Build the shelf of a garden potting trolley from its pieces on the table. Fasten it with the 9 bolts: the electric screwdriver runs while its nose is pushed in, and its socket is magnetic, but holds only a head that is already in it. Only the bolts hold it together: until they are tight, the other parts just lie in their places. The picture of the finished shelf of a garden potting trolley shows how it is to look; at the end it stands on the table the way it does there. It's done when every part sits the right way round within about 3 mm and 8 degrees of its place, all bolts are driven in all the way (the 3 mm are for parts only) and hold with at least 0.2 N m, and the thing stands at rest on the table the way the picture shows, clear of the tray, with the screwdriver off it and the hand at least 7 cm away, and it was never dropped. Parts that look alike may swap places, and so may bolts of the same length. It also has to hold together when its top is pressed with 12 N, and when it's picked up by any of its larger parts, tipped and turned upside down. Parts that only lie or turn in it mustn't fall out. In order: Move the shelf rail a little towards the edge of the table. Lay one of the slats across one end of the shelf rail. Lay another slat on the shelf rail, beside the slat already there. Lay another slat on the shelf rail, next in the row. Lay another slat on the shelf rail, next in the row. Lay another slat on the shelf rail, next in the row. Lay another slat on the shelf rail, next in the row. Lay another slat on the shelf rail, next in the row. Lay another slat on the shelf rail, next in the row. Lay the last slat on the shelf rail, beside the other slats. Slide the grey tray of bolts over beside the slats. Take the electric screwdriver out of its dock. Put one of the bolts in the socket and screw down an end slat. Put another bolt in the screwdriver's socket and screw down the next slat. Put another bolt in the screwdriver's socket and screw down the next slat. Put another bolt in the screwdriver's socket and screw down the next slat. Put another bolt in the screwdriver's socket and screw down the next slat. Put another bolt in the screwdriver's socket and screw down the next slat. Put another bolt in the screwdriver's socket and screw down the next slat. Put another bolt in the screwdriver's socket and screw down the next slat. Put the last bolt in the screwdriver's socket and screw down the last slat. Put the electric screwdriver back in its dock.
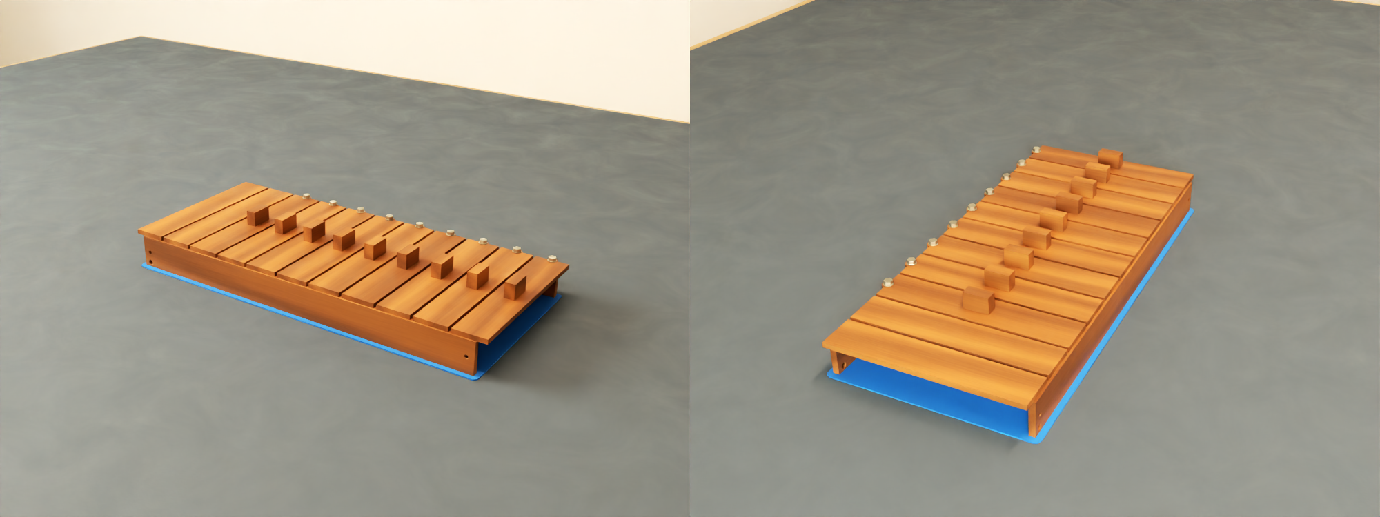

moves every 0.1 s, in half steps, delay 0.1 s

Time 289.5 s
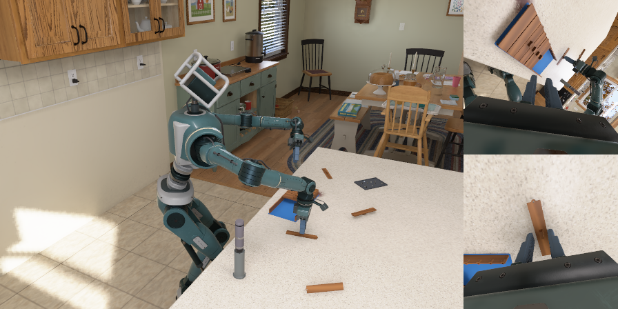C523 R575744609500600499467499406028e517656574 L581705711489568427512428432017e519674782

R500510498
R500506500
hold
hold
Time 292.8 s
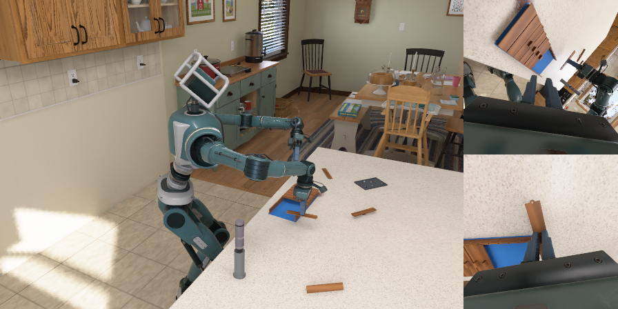C523 R576730627500600499461499408007e522652578 L581705711489568427512428432017e519674782

R508500596502510500500e552490554
R508502594500510500500
R510500596500512500500
R509500600500512500500
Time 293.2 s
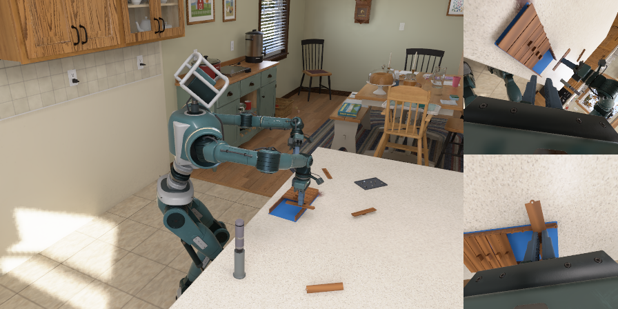C523 R578730647500600499454499411007e533651589 L581705711489568427512428432017e519674782

R509498598502510500500
R507498591502508500500
R507498570500506500500
R504498546500504500500
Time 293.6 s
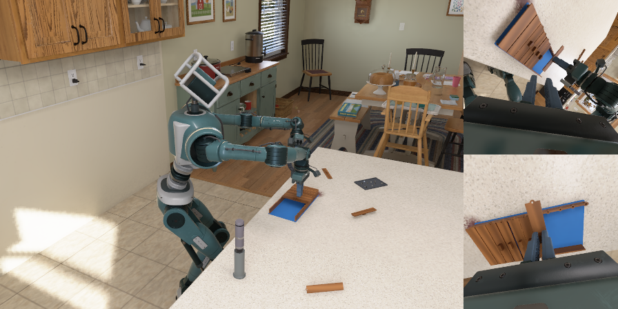C523 R579730667500600500448500415007e542651604 L581705711489568427512428432017e519674782

R503498522
hold
hold
R500500500
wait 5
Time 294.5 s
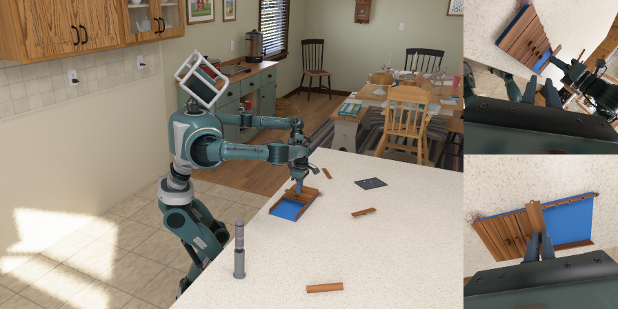C523 R580730671500600500447500415007e544651609 L581705711489568427512428432017e519674782

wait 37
R498502500
R494506499
R485514497e497496497
R472524494500502500500
R468532493
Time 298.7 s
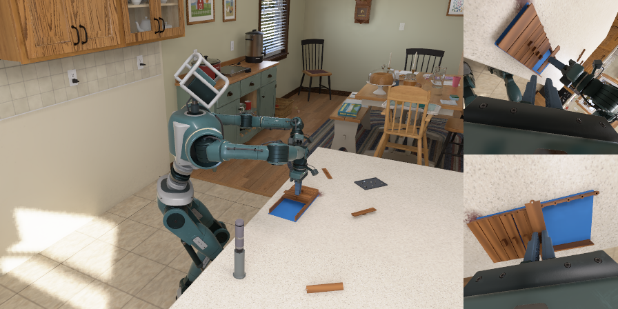C523 R578732671500600500447500415007e544651609 L581705711489568427512428432017e519674782

R476532493
R487530497
R496522501
R498518502
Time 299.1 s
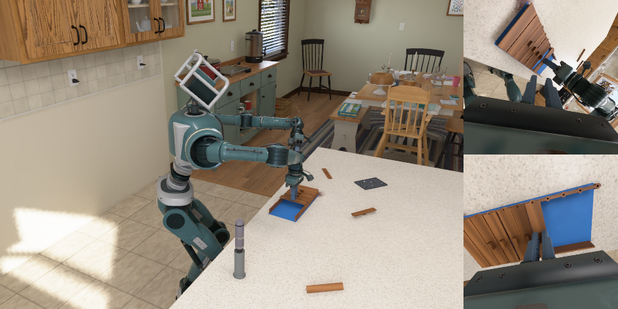C523 R573738669500600500446500416007e544653607 L581704711489568427512428432017e519674782

R500510502
R502506500
hold
hold
hold
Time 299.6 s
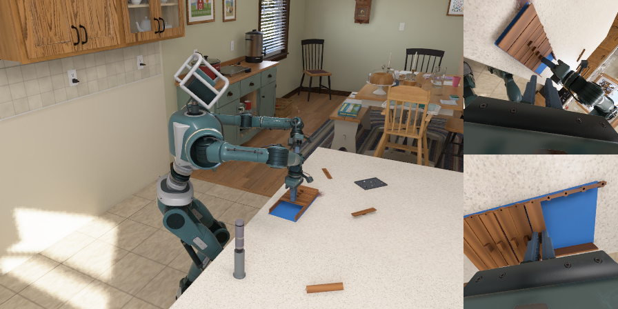C523 R573740670500600500446500416007e544655608 L580704711489568427512428432017e519674782

hold
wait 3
R500500500500500500514
R500500500500500500510
hold
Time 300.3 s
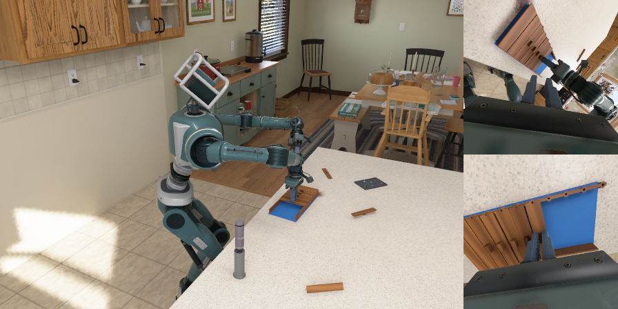C523 R573740670500600500446500416012e544655608 L581705711489568427512428432017e519674782

hold
hold
R500492500
R500480500500500500506
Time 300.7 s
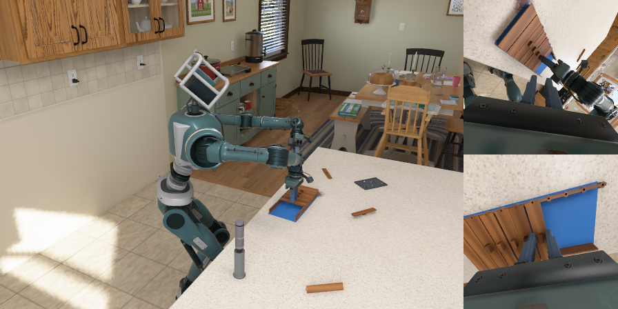C523 R573740670500600500446500416020e544655608 L581705711489568427512428432017e519674782

R504460499
R507448496
R509454494
R509470494
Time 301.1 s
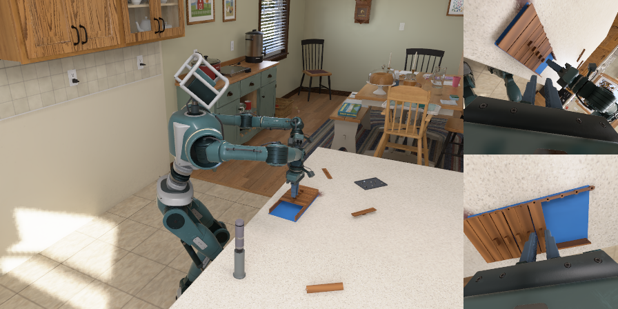C523 R574731669500600500446500416017e543651606 L581705711489568427512428432017e519674782

R505486497
hold
hold
hold
hold
R500500500
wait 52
R501500496
R503500485498498500500
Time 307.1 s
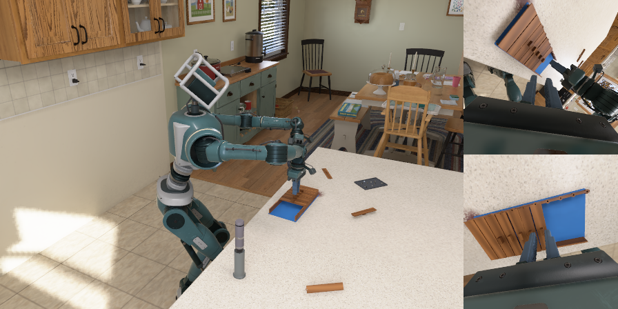C523 R575729669500600500446500416017e543650605 L581705711489568427512428432017e519674782

R504500469496494499500
R506502440491490498500
R506502413487486499500
R507504398484486501500e474492456
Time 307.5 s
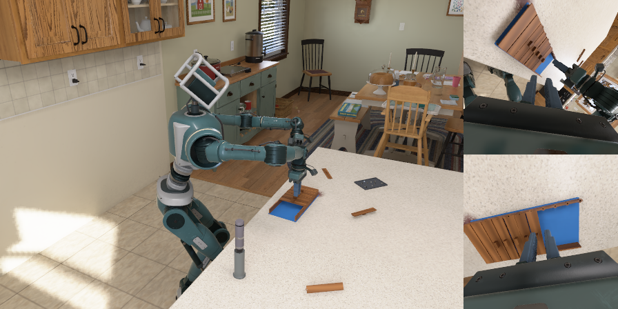C523 R576729662501600496449497414017e541650602 L581705711489568427512428432017e519674782

R510506392484484501500
R513504389484484499500
R511504389484484499503
R510500392484484501500
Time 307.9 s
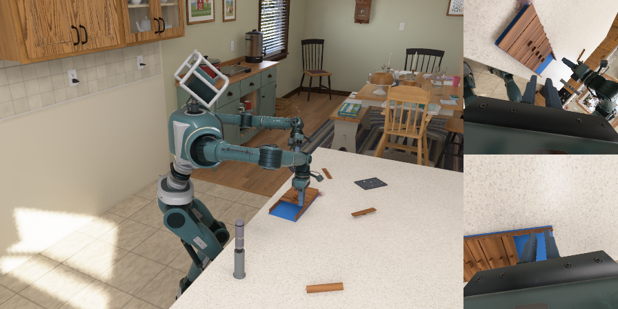C523 R579730639502599486460488409017e535649592 L581705711489568427512428432017e519674782

R508500392484484501496e468498466
R509502390482484502500
R510502392484484501500e466516464
R509502390482486504500
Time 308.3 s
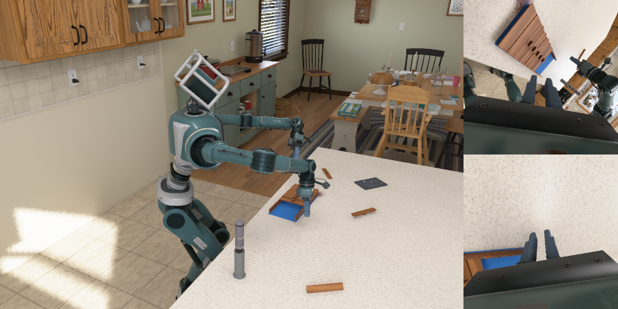C523 R581730616504597474471477407016e528649583 L580705711489568427512428432017e519674782

R509506390482486504500
R511504389482484504500
R509502390484484503500
R508498392484486503500e473516477
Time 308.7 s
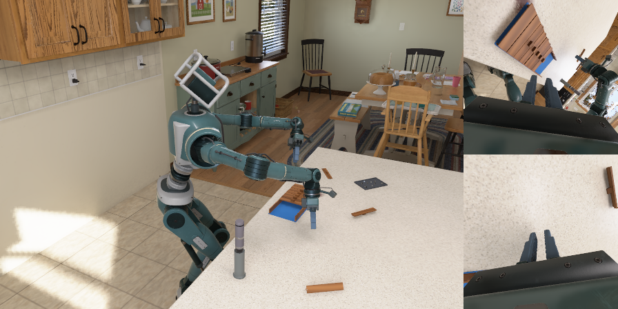C523 R583731593504593463482465408016e521652577 L581705711489568427512428432017e519674782

R508498392482486504500
R507498390483486506500
R510500392483486506503
R508500394483486506500
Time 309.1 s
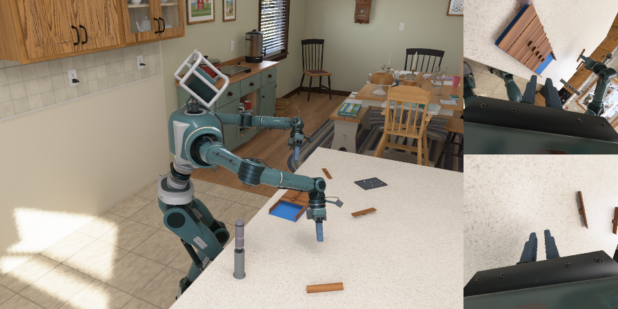C523 R586730570506588453493454412016e516655573 L581705711489568427512428432017e519673782

R508500394483486506496
R508500396483486506500
R508500404485488505500
R507502425489490504500
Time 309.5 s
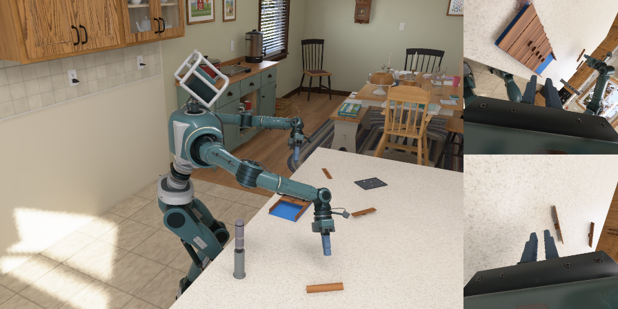C523 R588730548507582444503444418014e515657572 L581705711489568427512428432017e519673782

R506502452493494504500
R504502479
R503500493
hold
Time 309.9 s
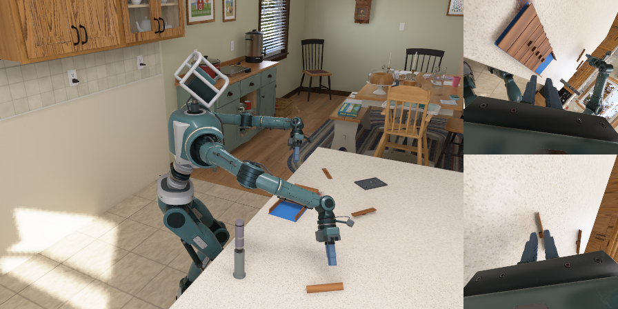C523 R589731536508579439509439421014e516658573 L581705711489568427512428432017e519673782

hold
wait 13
R500504498
R499510494
R497522484498500500500
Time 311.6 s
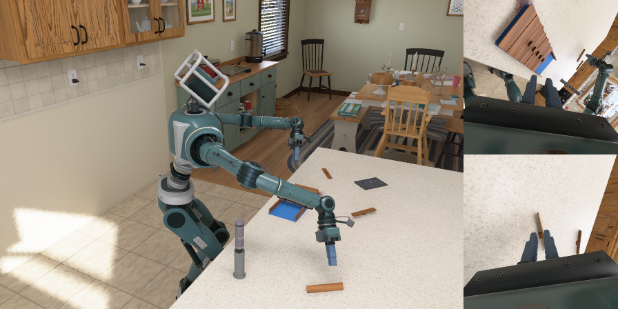C523 R589731536508579439509439421014e516658573 L581705711489568427512428432017e519673782

R494534473
R491542467
R491542467
R494538473
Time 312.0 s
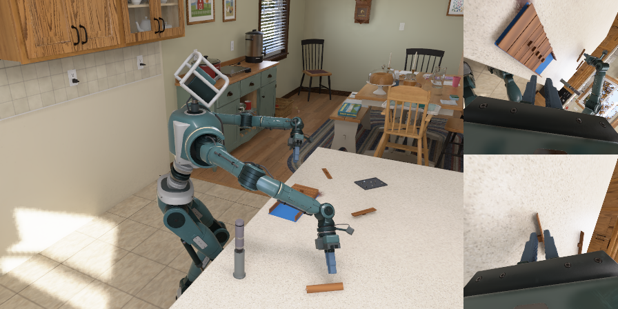C523 R588737531508579439509438422014e517660574 L581705711489568427512428432017e519673782

R500530480
R503522485
R504514491
R503508495
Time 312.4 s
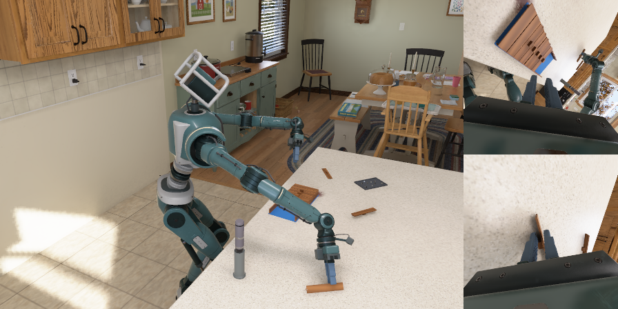C523 R587744526508579439509438422014e520664576 L581705711489568427512428432017e519673782

hold
hold
R500500500500500500486
hold
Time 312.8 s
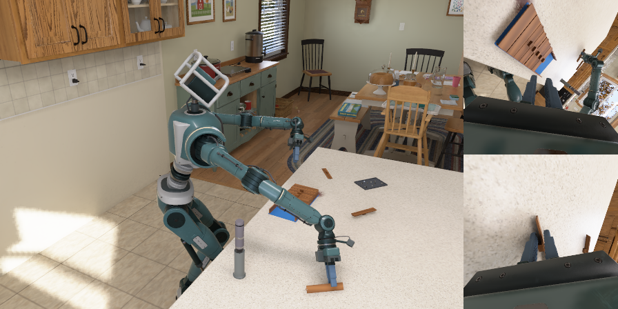C523 R588745526508579439509438422014e520665577 L581705711489568427512428432017e519673782

hold
hold
hold
hold
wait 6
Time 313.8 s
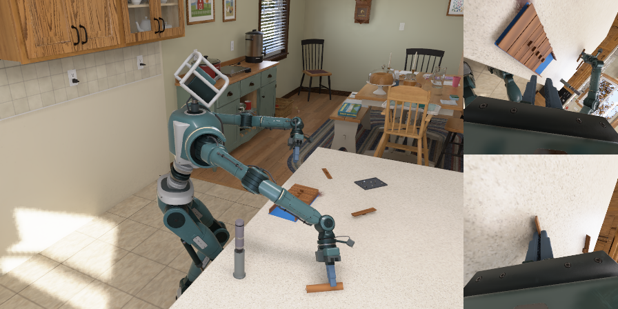C523 R588745526508579439509438422003e520665577 L581705711489568427512428432017e519673782

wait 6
R500498500 L500500498500500498500
R500488500 L497500495498506492500
R500472500 L494500489498516482500
R496452501502500500500 L490500480497526468500
R495438513504500501500 L484498473495536456500
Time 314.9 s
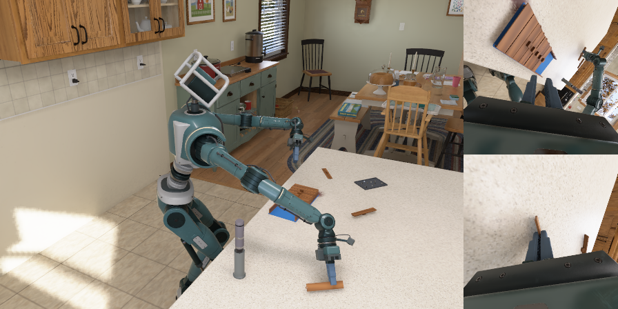C523 R588742526508579439509438422003e519664576 L580705710490568427504427432017e518674783

R493436536513500501500 L483496469493542450500
R495444564519500504500 L485494466495544446500
R492466588528500504500 L483496467497544446500
R492484604534500507500 L481496467497544447504
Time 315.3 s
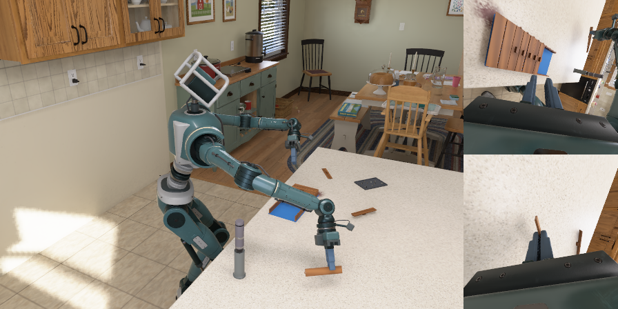C523 R587730533507583445510445417003e513658571 L577704704493569428460431439017e518676783

R491494610536500507500 L481498467497544447500
R491496612536498507500 L485498466497544447500
R489496613538498506500 L485498468497546447497
R487498613538498506500 L485496468499546447500
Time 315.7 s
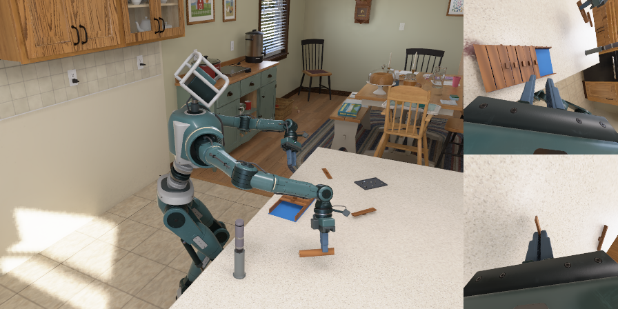C523 R584727555504594467512467407003e510657569 L573704697496570428421454459021e517678783

R485498612538500506500 L485498466499546447500
R483498610537500509500 L485500466499544449500
R487496613538498506500e505494503 L485500466501544447500
R490494617538498506500 L483498467503544446500
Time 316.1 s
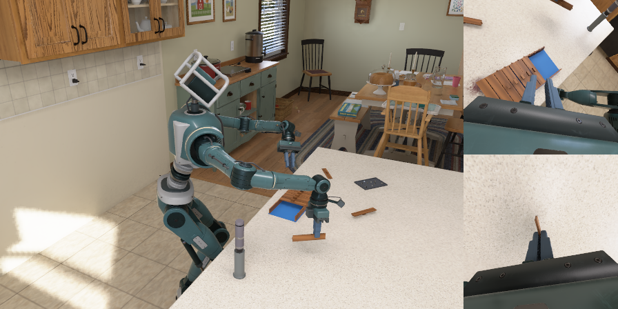C523 R581726578499600492514492401003e509657569 L570704690500570429401489489018e518679781

R490492615538500506500 L483498469503544448505
R487492613538500506500 L483500469503546448500
R487490611538498504500 L483498469503546448500
R487490611538498504500 L483496467503544448500
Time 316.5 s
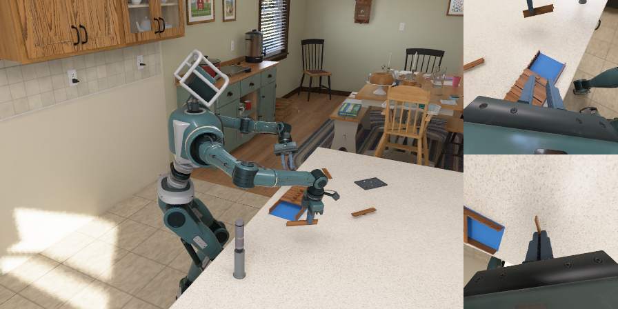C523 R578725602495598519515520403003e511656570 L567703684504571430406527522023e518680779

R489488613536498505500 L483496469504542450500
R491488612536500507500e519500510 L486498470505540454500
R490486615538500504500 L488498472505538456500
R489486611538500504500 L487500470505538458503
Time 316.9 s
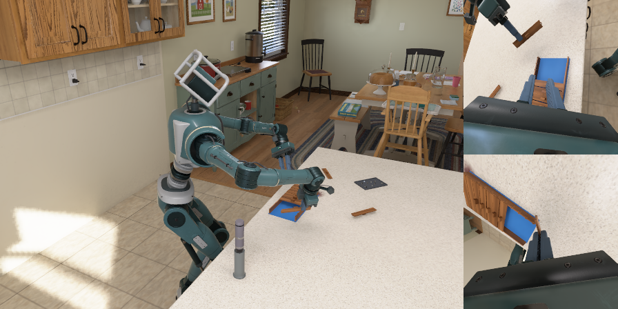C523 R575722626490590543515544412003e514657572 L563703677509571431432555549023e519680777

R486488605536498505500 L487504468506536460500
R487488591531498504500 L490506463506534460500
R492490567523500501500 L491514459506534462495
R496494540515500501500e509500506 L495522456505528468500e512512469
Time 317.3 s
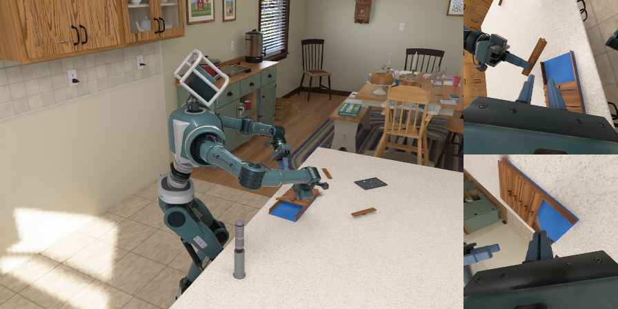C523 R572720648487576564513565426003e518660574 L561704670512572431467568565026e520679773

R500498518 L501532457502516481500
L505534464
L505522474
L503516485
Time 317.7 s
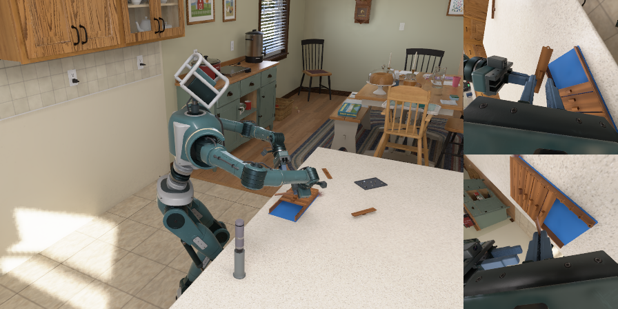C523 R572719653487571569513570430003e519660575 L561709662513571431487570570021e522682766

L503508493
hold
hold
hold
hold
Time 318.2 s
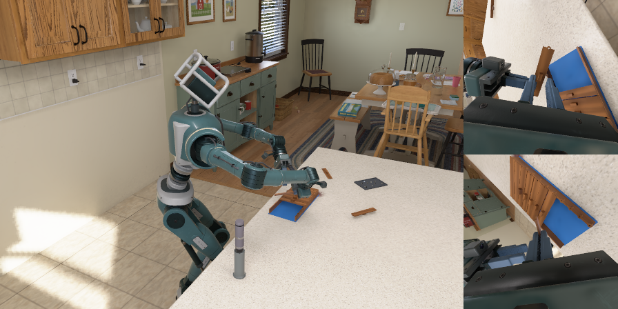C523 R572719653487571569513570430003e519660575 L562711660513571431486570570021e522683764

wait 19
L501506496502502498500
L504512491501504496500
L506520482499504494500
L510526478499504494500
L508526478499504496500
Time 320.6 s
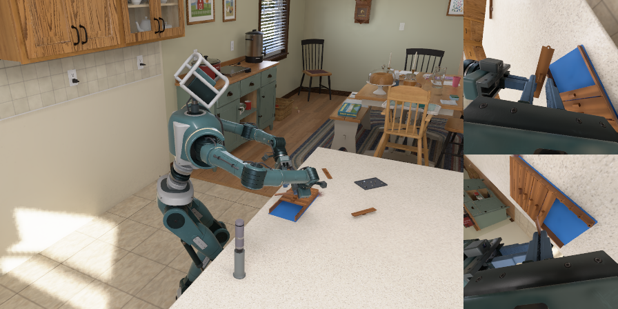C523 R572719653487571569513570430003e519660575 L563714658514571431490570570021e522684762

L504522481
L503516487
L500508492
L502504498
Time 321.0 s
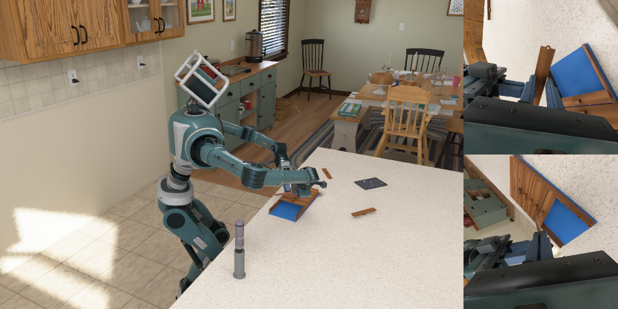C523 R572719653487571569513570430003e519660575 L564718654514571430492571570021e522686758

hold
L500500500
L500498500500500500479
hold
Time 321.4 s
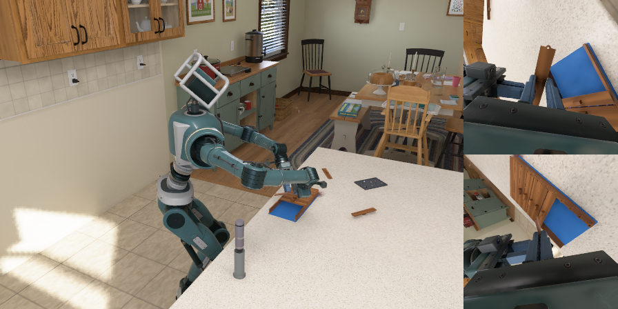C523 R572719653487571569513570430003e519660575 L564719653514571430492571570021e522686758

hold
hold
L500502500
hold
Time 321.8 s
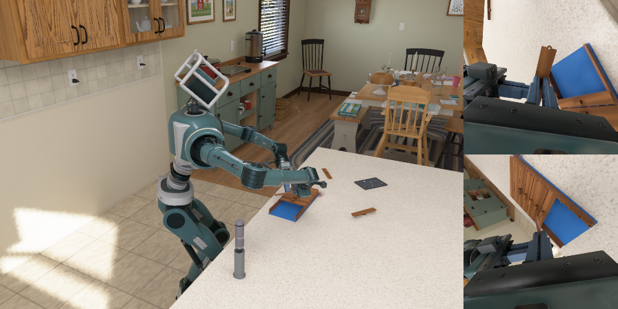C523 R572719653487571569513570430003e519660575 L564719653514570430492571570007e522686758

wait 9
R500498500502500500514
hold
hold
hold
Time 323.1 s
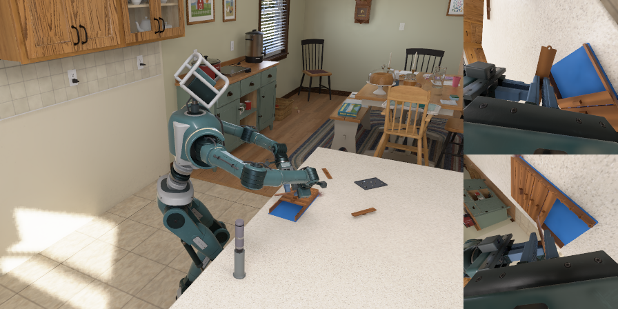C523 R572719653487571569513571430017e519660575 L564719653514571431492571570007e522686758

R499498496
R500492490
R504480479
R507464466
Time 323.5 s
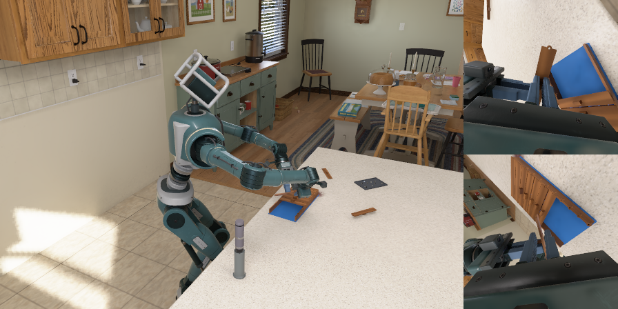C523 R572718652487571569513571430017e518660575 L564719653514571431492571570007e522686758

R509454455
R508452453
R506460462
R505472474
